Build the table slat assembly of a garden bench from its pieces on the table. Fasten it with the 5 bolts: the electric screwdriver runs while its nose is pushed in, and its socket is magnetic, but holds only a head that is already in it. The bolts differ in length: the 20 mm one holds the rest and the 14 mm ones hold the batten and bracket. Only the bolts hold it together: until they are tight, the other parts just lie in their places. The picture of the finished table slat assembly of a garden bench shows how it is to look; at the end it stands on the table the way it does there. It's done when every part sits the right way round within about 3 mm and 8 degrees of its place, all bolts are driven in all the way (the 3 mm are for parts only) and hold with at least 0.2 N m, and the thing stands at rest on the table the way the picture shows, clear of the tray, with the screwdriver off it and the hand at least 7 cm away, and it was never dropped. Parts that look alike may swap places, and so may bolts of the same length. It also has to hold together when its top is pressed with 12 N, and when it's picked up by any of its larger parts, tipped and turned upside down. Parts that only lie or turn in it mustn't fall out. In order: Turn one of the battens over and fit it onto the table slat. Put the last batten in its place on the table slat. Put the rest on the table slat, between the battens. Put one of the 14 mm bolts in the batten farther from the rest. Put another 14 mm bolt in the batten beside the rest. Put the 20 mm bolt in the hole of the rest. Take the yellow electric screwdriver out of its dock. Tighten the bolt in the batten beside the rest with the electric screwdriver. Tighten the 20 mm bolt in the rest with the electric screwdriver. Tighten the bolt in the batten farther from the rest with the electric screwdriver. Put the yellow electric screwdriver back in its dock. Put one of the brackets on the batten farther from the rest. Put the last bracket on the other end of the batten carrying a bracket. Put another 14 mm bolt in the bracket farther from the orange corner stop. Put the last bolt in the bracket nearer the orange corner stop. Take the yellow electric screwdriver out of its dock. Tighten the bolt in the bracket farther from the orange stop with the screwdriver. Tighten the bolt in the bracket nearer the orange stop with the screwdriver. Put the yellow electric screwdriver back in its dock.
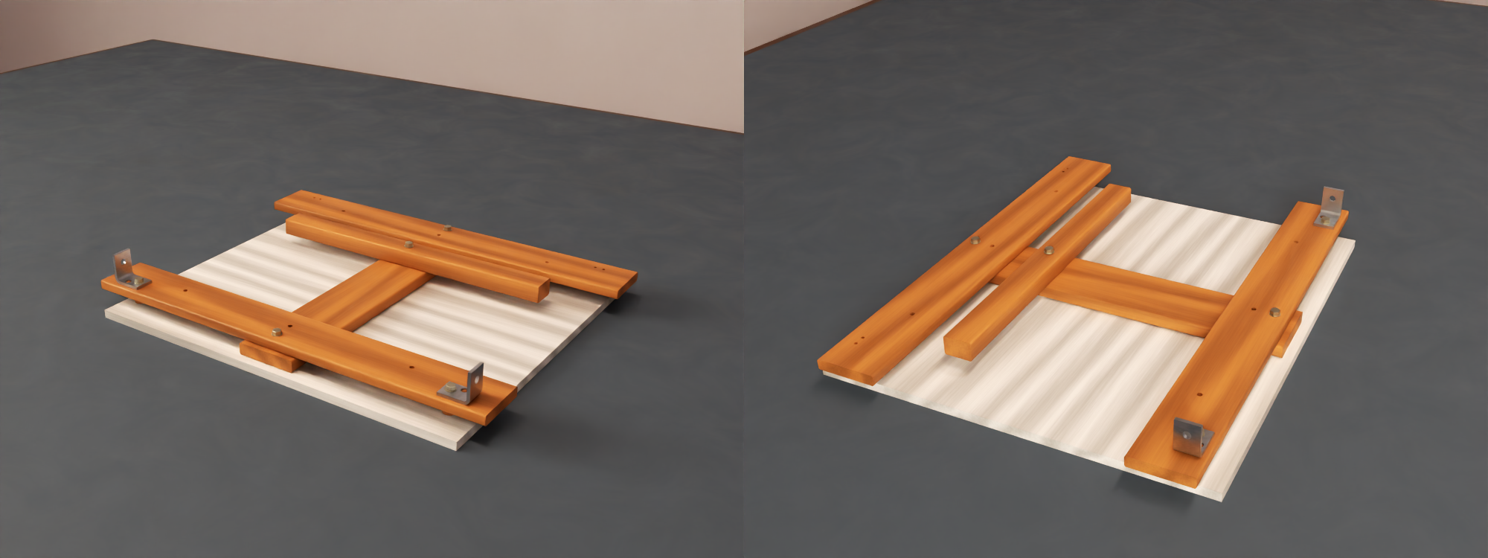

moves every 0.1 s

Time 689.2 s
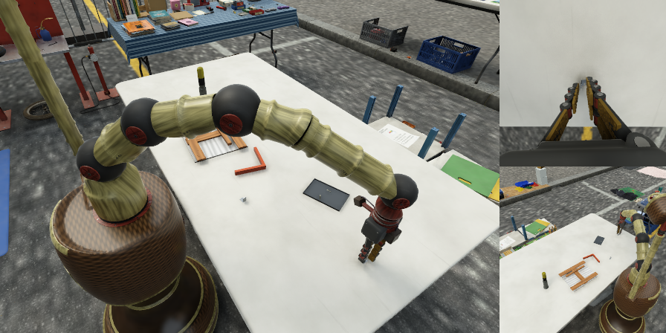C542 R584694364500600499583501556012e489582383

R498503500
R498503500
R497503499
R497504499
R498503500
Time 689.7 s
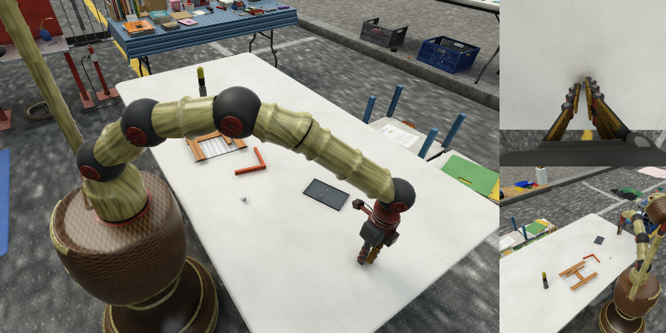C542 R583697363500600499583501556012e489583382

R498503500
R498502500
R498502500
R499502500
R499502500
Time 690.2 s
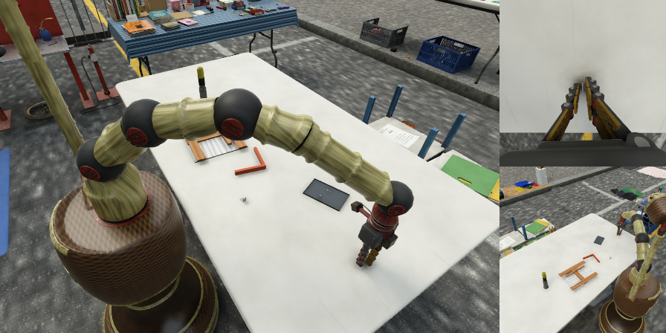C542 R583699363500600500583501556012e490584382

R499498500
hold
hold
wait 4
R498497500
R498494500500501500488
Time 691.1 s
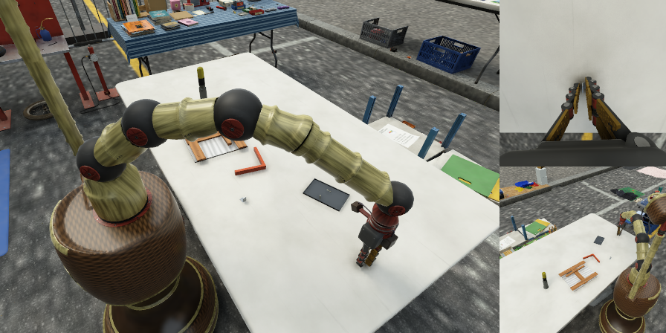C542 R583699363500600500583501556012e490584382

R498494500
hold
hold
hold
hold
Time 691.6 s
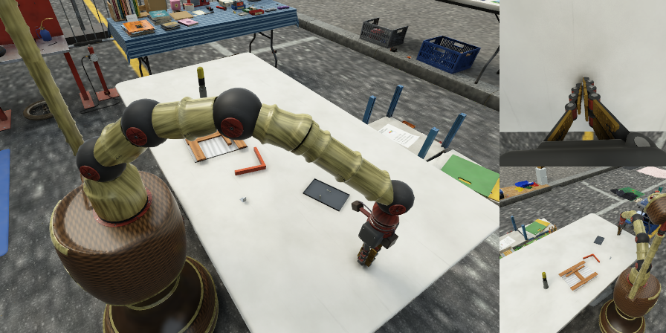C542 R583698363499600500584501555002e489583382

hold
hold
hold
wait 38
R499496501
R498493501
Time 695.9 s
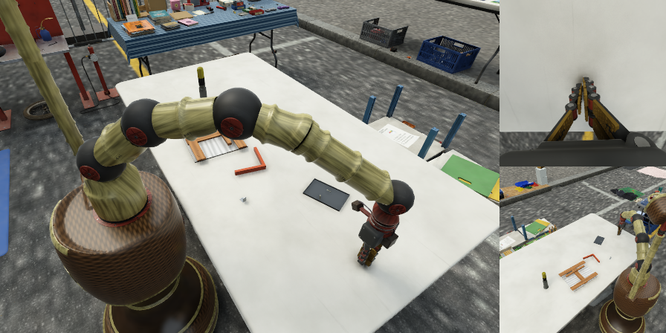C542 R583698363499600500584501555001e489583382

R495489503500499500500
R488485509500496500500
R479485518500494500500
R469488526500491500500
R462492532500489501500
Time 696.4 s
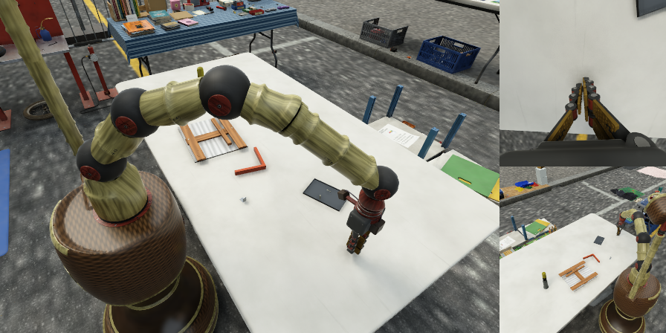C542 R573692371500600499577500563001e483573386

R459495535501488501500
R459496536501488501500
R459496535501488501500
R460495535500488501500
R459495535500488501500
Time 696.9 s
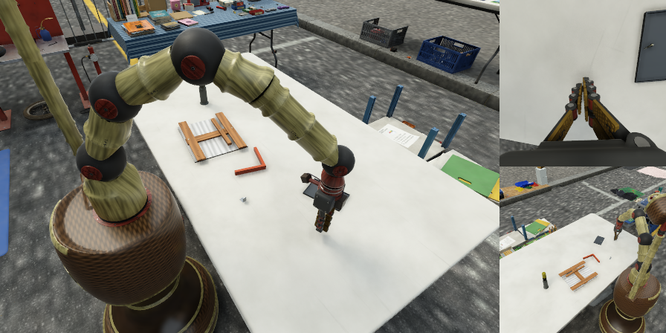C542 R552691390500600499562501579001e470558395

R459496535500488501500
R458495534501489501500
R459495534501489500500
R459495535501488500500
R458496535500488501500
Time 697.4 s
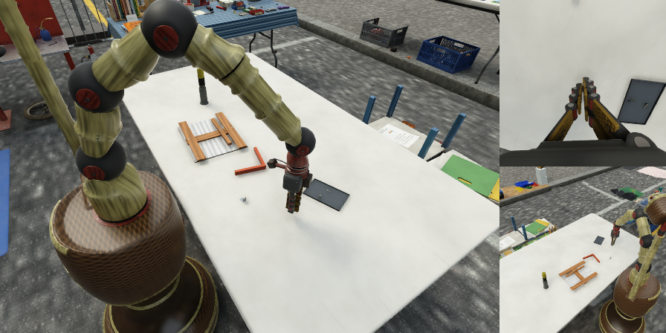C542 R531689408500600499543500590001e457548404

R458496535500488501500
R459495535501488501500
R459495535501488501500
R459495535501488501500
R458496535501488501500
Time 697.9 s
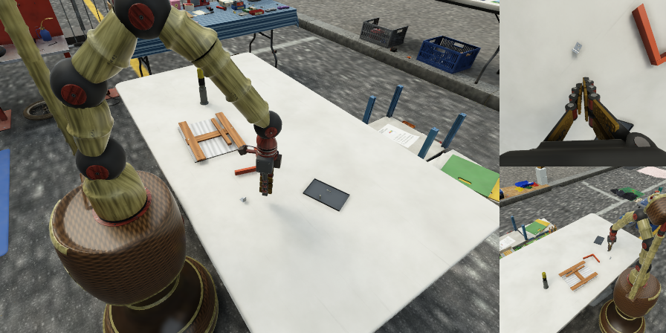C542 R509688426500600499523501597001e443540411

R459496535501488501500
R459496535501488501500
R459496535501488501500
R459496534501488500500
R460495534501488501500
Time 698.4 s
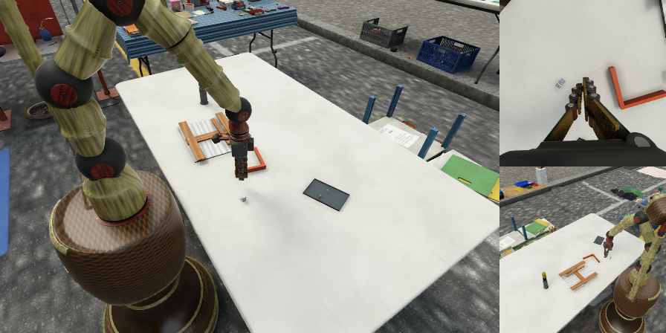C542 R487686444501600499501501600001e429536417

R460495534501488501500
R460496534501488501500
R459497534501488501500
R460496535501488501500
R460496535501488501500
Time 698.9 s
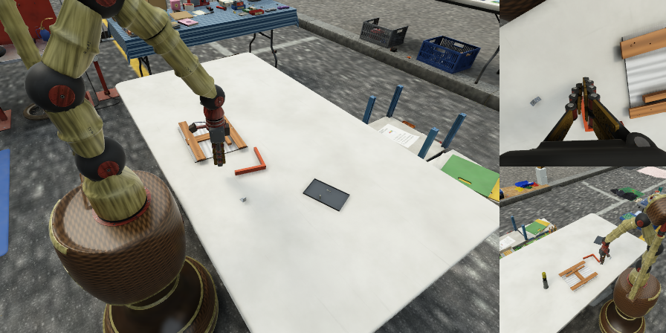C542 R466685462501600498479502598001e418533422

R459496535501489501500
R459496534501489501500
R461497533501489502500
R465499530502489502500
R473503524502492502500
